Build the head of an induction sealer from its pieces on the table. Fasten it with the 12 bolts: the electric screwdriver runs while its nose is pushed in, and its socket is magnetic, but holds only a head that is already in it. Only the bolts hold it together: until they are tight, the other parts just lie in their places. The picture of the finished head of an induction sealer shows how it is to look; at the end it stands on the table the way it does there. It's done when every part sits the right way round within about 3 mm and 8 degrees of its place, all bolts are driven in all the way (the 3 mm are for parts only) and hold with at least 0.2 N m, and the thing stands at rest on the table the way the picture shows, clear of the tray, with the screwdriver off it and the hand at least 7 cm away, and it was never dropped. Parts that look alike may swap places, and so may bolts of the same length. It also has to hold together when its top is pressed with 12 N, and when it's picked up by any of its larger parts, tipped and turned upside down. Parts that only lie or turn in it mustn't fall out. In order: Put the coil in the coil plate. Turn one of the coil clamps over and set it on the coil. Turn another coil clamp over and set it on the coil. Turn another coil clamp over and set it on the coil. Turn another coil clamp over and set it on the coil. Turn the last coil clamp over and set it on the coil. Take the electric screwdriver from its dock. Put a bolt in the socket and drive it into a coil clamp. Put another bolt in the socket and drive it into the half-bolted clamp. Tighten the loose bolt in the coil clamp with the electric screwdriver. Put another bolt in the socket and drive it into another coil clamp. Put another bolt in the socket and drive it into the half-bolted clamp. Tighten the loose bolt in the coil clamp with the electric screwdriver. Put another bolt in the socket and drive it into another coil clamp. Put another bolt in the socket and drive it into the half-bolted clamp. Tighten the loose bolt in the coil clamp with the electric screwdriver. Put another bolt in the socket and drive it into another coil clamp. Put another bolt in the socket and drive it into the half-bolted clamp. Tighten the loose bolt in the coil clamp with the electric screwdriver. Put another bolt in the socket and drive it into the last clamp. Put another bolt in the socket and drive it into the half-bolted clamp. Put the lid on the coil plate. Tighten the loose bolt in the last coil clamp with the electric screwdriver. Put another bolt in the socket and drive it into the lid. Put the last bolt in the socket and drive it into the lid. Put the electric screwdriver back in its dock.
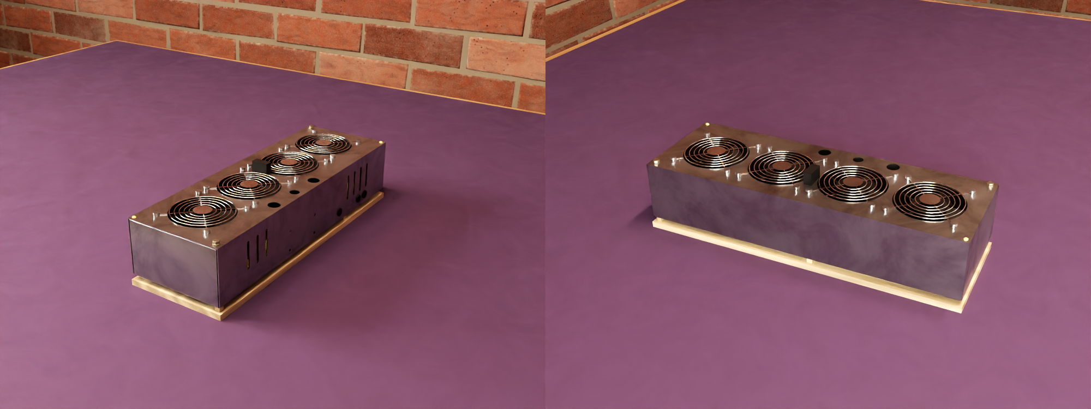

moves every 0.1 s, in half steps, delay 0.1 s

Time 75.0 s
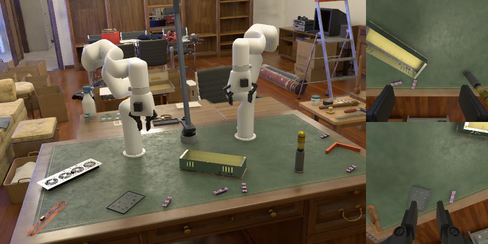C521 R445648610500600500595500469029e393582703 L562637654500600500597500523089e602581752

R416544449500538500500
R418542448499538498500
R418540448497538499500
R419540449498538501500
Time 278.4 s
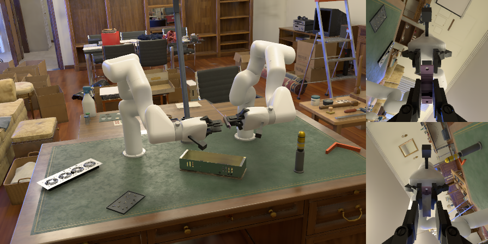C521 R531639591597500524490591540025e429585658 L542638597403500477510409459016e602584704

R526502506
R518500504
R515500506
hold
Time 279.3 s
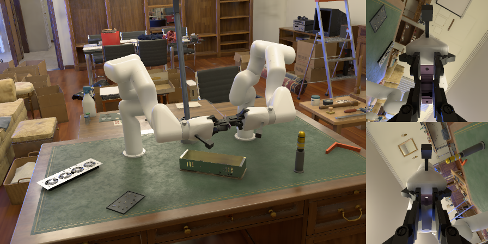C521 R536639592597501524490591541016e431586658 L542638597403500477510409459016e602584704

hold
hold
hold
hold
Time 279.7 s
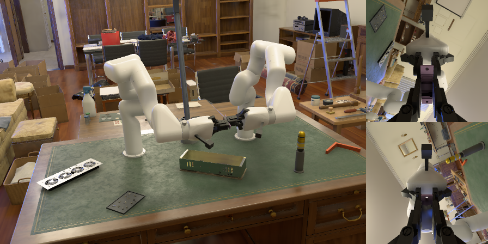C521 R536639592597501524490591541015e431586658 L542638597403500477510409459016e602584704

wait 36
L499500498500500500515
L499500498500500500509
hold
hold
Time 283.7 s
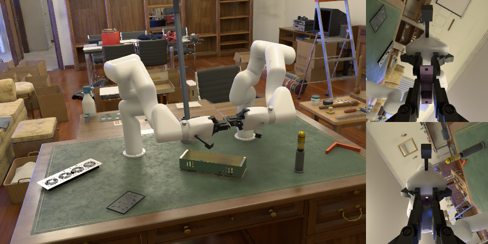C521 R536640592597501524490591541014e431586658 L542638597403500477509409459026e602584704

R500500500
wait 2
R493502499499502503500 L511502503
R482506501498502505500 L525502507
R479520512497502515500 L542502509
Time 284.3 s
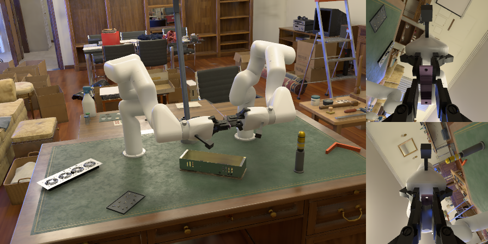C521 R535640592597502523489591540014e430585659 L543638598403500477509409459026e602584704

R484544532496502530500 L548500512500500500524
R494564554493502545500 L557502516507500492500
R491580562490504556500 L569502521512500477500
R487588567489506561500 L583500525520500461500
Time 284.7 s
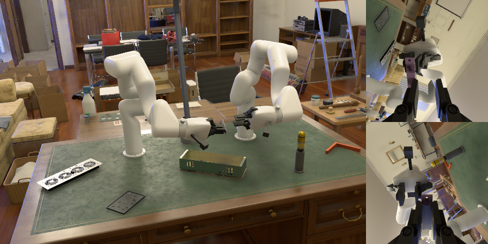C521 R532650600595525521469587537014e431581669 L554638601403505476506410457031e601582708

R486592570490508563500 L596502531524498450500
R487592571488508564500 L606504534528496440500
R486592570488510564500 L608506538529494438500
R487588567486510561500 L610506537528494436500
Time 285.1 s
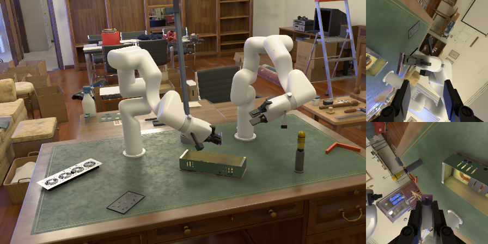C521 R529669613576564513436569534014e432577681 L573639607412542478477422441050e593578716

R488582560486510556500 L612506536528492436500
R488572553487510551500 L612504536528490436500
R493566552489508545500 L613502537525488435500
R492558543488508539500 L610506537524488436500
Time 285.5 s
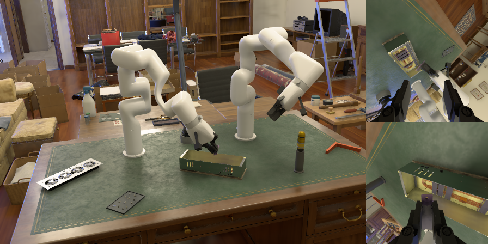C521 R526685625548588503417544534014e434577683 L596640615440578485454451426050e589577720

R492556543488508536500 L612512536523486434500
R491554537492506530500 L605528532522486437500
R492556530494506526500 L600542531518488439500
R494550522495504519500 L581556526514490451500
